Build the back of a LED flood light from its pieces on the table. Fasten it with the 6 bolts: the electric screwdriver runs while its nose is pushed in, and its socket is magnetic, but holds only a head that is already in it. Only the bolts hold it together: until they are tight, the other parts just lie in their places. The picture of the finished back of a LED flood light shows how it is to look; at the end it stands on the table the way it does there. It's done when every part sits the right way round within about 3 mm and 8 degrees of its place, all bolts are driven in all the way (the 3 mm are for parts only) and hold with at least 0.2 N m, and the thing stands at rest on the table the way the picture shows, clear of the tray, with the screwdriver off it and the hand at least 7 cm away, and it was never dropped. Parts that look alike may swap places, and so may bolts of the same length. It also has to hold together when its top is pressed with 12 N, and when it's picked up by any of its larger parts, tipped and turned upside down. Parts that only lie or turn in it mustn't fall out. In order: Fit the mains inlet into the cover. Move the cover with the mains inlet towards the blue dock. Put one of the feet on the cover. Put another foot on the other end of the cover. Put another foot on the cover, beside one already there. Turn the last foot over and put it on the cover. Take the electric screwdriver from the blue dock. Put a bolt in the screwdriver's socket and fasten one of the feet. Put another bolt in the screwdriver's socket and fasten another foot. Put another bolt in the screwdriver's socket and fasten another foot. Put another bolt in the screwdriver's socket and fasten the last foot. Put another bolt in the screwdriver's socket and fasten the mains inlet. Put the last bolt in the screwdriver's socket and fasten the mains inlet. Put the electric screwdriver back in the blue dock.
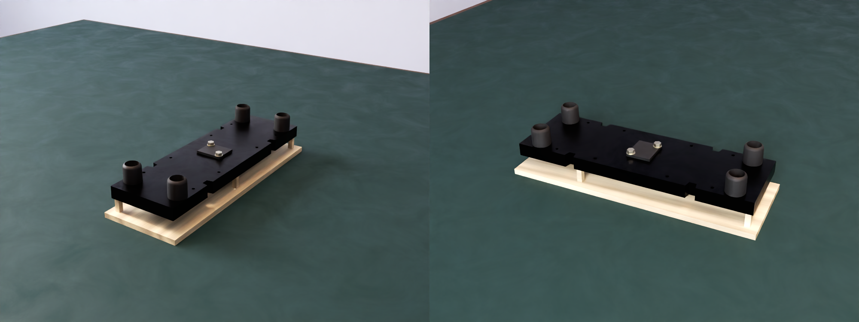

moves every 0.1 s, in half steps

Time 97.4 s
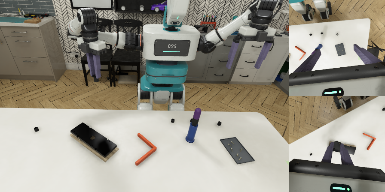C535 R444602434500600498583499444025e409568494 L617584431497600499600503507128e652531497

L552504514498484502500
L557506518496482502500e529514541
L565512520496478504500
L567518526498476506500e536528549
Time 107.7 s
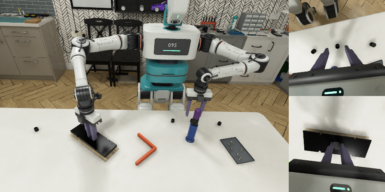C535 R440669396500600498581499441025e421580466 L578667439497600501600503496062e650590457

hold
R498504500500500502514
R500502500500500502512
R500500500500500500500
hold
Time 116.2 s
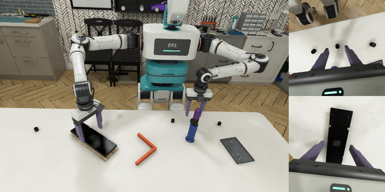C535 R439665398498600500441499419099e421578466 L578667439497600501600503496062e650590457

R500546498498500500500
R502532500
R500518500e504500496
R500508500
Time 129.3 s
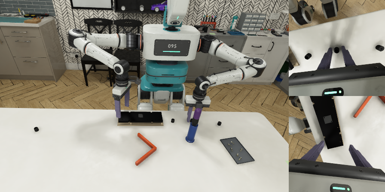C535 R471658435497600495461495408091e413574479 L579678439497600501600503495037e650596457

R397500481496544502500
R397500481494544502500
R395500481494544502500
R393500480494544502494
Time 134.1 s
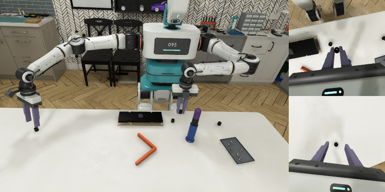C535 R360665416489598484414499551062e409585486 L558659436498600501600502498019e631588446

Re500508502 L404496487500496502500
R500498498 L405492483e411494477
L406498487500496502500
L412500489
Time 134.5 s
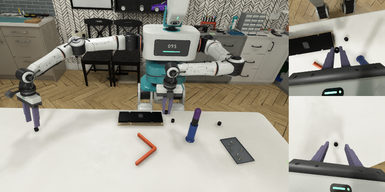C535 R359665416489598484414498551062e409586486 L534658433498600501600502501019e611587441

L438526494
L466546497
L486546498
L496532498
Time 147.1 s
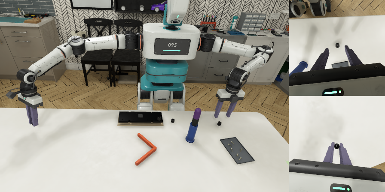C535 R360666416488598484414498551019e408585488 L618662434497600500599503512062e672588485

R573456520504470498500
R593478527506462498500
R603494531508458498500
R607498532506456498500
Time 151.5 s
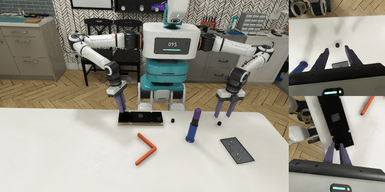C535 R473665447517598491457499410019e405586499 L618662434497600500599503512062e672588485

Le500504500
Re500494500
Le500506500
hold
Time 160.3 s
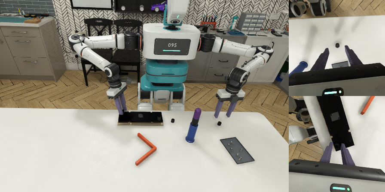C535 R473668446517598490457498410031e405587499 L618662434497600500599503512062e672588485

R500486500
R500470498
R504448498
R516438499502498502505
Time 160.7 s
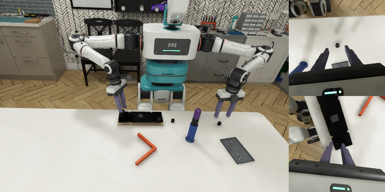C535 R473661446517598490457498410031e405586500 L618662434497600500599503512062e672588485

R550456498502496504500
R584484495502494506510
R600500493504492508500e552478366
R604504493504492508514
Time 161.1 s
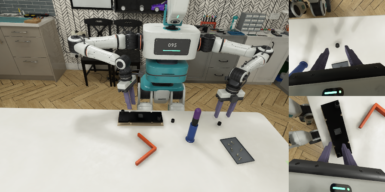C535 R489656445513599492461498408041e412582480 L618662434498600500599502512062e672588485

R604504491502492508500
R602504489502492506505
R600504487502492506500
R598506489502492506504e605492415
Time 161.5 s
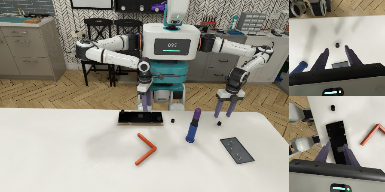C535 R511657442507600495467497406050e433580454 L618662434498600500599502512062e672589485

R598506491502492506500
R600504491502492506505
R600504491504492506500
R596506491502492506503
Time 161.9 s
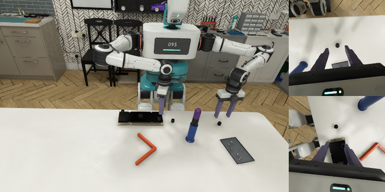C535 R530657440502600497472498404059e458580440 L618662434497600500599502512062e672588485

R584518495502492504500
R568530496502494502500e576514487
R538534497
R510532498
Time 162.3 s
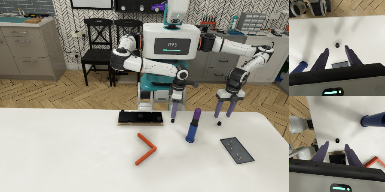C535 R547662439498600499476499403062e475583437 L618662434497600500599503512062e672588485

R498520498
hold
hold
hold
hold
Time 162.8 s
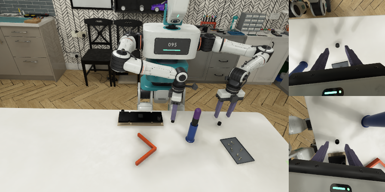C535 R547666439499600499476499403062e475584437 L618662434497600500599503512062e672588485

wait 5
R500502500500500500483
R502510500
R502524498500500500474
R502536498
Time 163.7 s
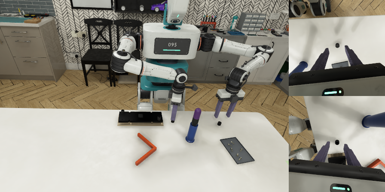C535 R547667439499600499476499403054e475585437 L618662434497600500599503512062e672588485

R502544498
R502538500
R502526498
R502514498
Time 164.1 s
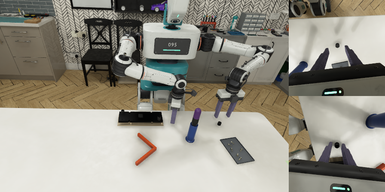C535 R548675439499600499476499403036e476590437 L618662434497600500599503512062e672588485

R500508500
hold
hold
R500500500500500500464
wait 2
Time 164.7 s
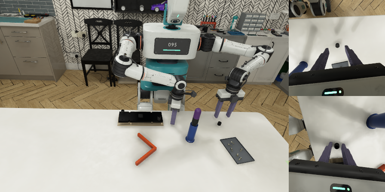C535 R548677438499600499476499403036e476590437 L618662434497600500599503512062e672588485

hold
hold
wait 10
R500498500
R500488502
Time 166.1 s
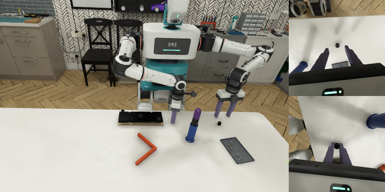C535 R548677438499600499476499403019e477590437 L618662434497600500599503512062e672588485

R498472502
R498450500
R496432498
R474432497500496502500
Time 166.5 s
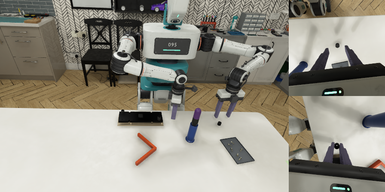C535 R547667439499600499476498403019e475585437 L618662434497600500599503512062e672588485

R446444494500494502500
R422466489502494500500
R408484487502494500500
R402496487502492502500
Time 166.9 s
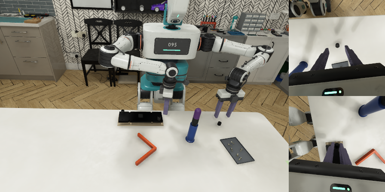C535 R532658436500600499481499402019e459580440 L618662434497600500599503512062e672588485

R400498487500492502500
R402498489500492502500e415490543
R404498491500492502500
R404496493500492502500
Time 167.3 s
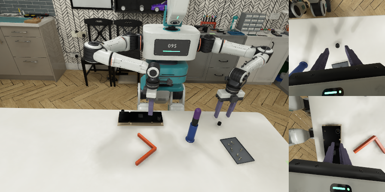C535 R513658434499600498486498401019e439579449 L618663434497600500599503512062e673589485

R400494491500492500500
R400496491502492500500
R402496491502492502500e438498564
R402498493500492502500
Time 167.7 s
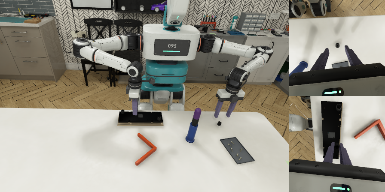C535 R492657432500600499492499400019e423580464 L618662434497600500599503512062e673589485

R404502495500494502500
R428522498500496502500
R460542497500496502500
R484546497
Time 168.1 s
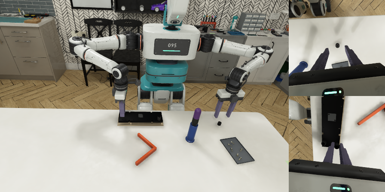C535 R474660431499600499497499400019e415582475 L618662434497600500599503512062e672589485

R496534498
R500518500
hold
hold
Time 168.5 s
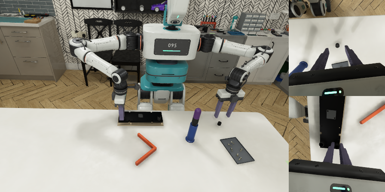C535 R473666431498600499498499400019e415584474 L618662434497600500599503512062e672589485

hold
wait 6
R500502500
R502506500
R502508502
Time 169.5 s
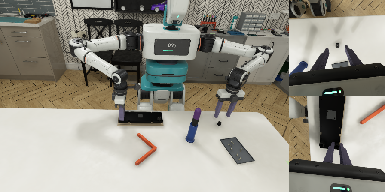C535 R473667431498600499498499400019e415584474 L618662434497600500599503512062e672589485

R500508502
R500506500
R500506500
R500504500
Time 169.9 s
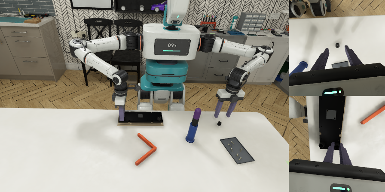C535 R473668431498600499498499400019e415585474 L618662434497600500599503512062e672589485

R500500500
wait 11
R500500500500500500514
R500500500500500500512
hold
hold
hold
hold
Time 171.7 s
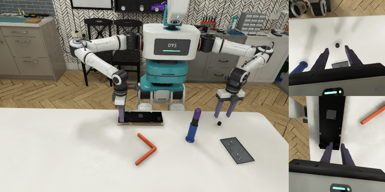C535 R473668431499600499498499400031e415585474 L618662434497600500599503512062e672589485

hold
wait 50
L500504500500500500486
L502518498
L502534498500500500475
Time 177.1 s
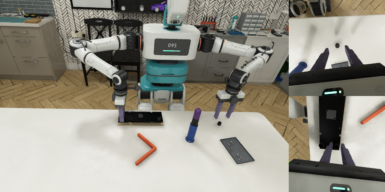C535 R473668431499600499498499400031e415585474 L618665434497600500599503512062e672589485

L502548500
L502552500500500500474
L500542500
L500528502
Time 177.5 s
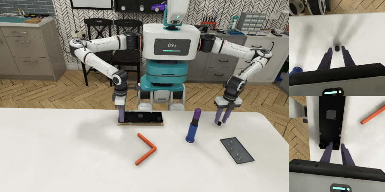C535 R473668431498600499498499400031e415585474 L618675434497600501599503512036e672593484

L500514500
hold
hold
L500500500500500500464
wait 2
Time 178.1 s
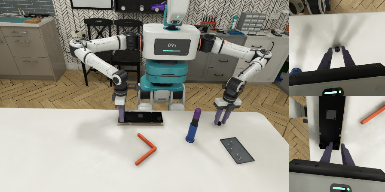C535 R473668431499600499498499400031e415585474 L618676434497600500599503512036e672593484

hold
hold
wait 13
L500498500
L500488500
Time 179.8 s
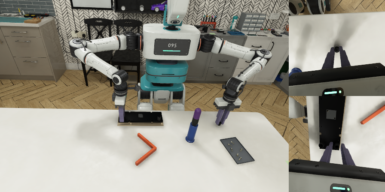C535 R473668431499600499498499400031e415585474 L618676434497600500599503512019e672593484

L500472500
L500450502
R500498500 L496430502500496502500
R500486500 L476432497496484514500
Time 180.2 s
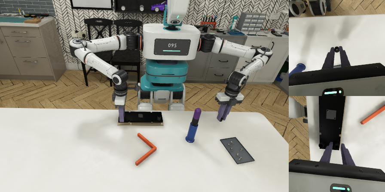C535 R473668431498600499498499400031e415585474 L618665434497600500599503513019e673590485

R502470500500500500505 L452444492493470526500
R506450498500500496500 L438466490493460536500
R512436494504498490509 L432484488493454540500
R528452493511492476500 L432494488497454544500e511500530
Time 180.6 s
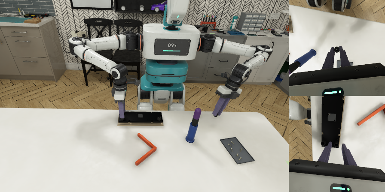C535 R474660431501600499498499400038e414582475 L608658433478597492591523535019e675590490

R548476490515488462507 L430496488500456546500
R560492486516488454500 L430496486502456546500
R565496484516488450508 L430494486504458546500
R565496484514490450500 L430492486508460548500
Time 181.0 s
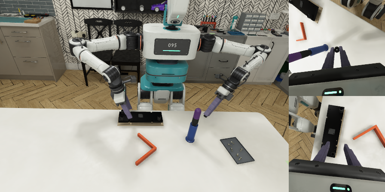C535 R484655428528595511507509401055e415585474 L593657431452586481562549561019e676591495

R565494484512490450507 L430490488510462550500
R563492484512490450500 L430490488514464551500
R561490484510490450507 L432492490516466551500
R557490484510492450500 L432492492518470553500
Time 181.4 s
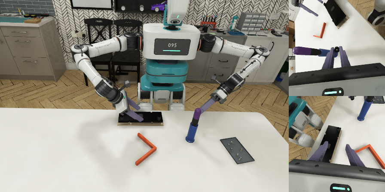C535 R499654424563574525522514403069e418592469 L576655428428563470517557580019e676595496

R556490486510492450507e525540475 L432490494520474555500
R556490486508494450500 L434488492522476555500
R557490484508494450508 L434488488524478553500
R555488484508496450500 L434488488524482553500
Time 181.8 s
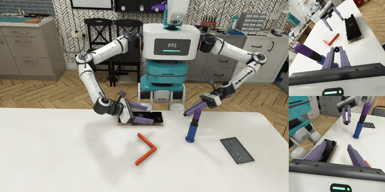C535 R511653420583544533532511406084e425602463 L561653427414536464480542589019e674605494

R555486482506498450507 L436488490526486553500
R557486484506498450500 L440488494526490551500
R560488488506498452500 L446488496524492549500e441620536
R562492498505500466500 L458490497521494541500
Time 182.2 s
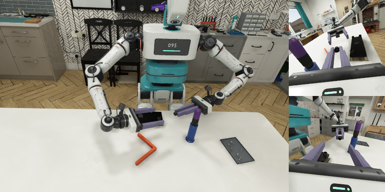C535 R524651417593509536536502407091e438616457 L548651425408509461463513592019e664629498

R560494510503500482500 L472494497515496529500e453570530
R550496514 L484496497508498514500
R536500513
R520502509
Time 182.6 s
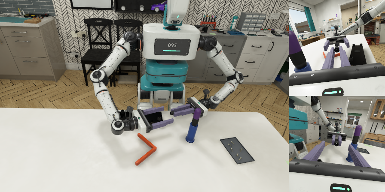C535 R535651419593501537537500407091e442621457 L544650424408500460460501592019e657638502

hold
hold
R500500500
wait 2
L500500500500500502500
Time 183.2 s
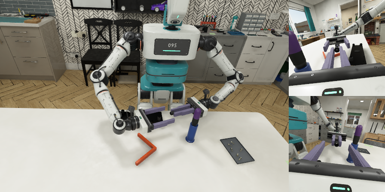C535 R536651420593502536536500407091e442621457 L544650424408500460460501592019e658638501

hold
hold
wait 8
R500500500500500500460
R506500502500500500460
